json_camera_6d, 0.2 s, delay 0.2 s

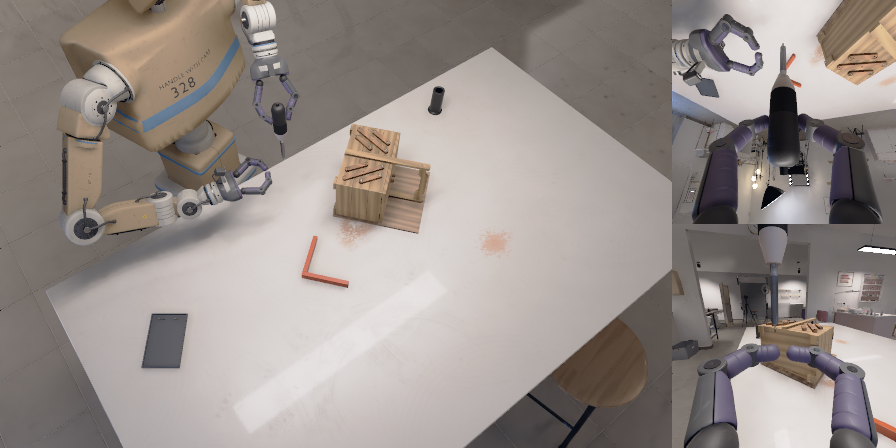R -179 -147 1507, 91 -40 11, 40 79 -46, 6, tips 0 -12 129, 0 10 129. L -142 -268 1382, 17 91 37, 95 -25 18, 28, tips 0 22 145, 0 -23 146. Base. Camera 2135, 0 -55 -84
{"right": {"position": [-0.179, -0.147, 1.507], "rotation": [-0.099, -0.459, -0.883, 0.401, 0.794, -0.457], "gripper": 0.006, "thumb": [0.000, -0.012, 0.129], "index": [0.000, 0.010, 0.129]}, "left": {"position": [-0.142, -0.268, 1.382], "rotation": [-0.261, -0.321, 0.910, 0.951, -0.249, 0.184], "gripper": 0.028, "thumb": [0.000, 0.022, 0.145], "index": [0.000, -0.023, 0.146]}, "base": [0.000, 0.000, 0.000]}

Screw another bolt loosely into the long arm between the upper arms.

{"right": {"position": [-0.213, -0.055, 1.483], "rotation": [0.213, -0.554, -0.805, 0.424, 0.795, -0.435], "gripper": 0.008, "thumb": [0.000, -0.013, 0.130], "index": [0.000, 0.012, 0.131]}, "left": {"position": [-0.114, -0.263, 1.379], "rotation": [-0.253, -0.318, 0.914, 0.954, -0.240, 0.181], "gripper": 0.013, "thumb": [0.000, -0.005, 0.133], "index": [0.000, 0.018, 0.124]}, "base": [0.000, 0.000, 0.000]}
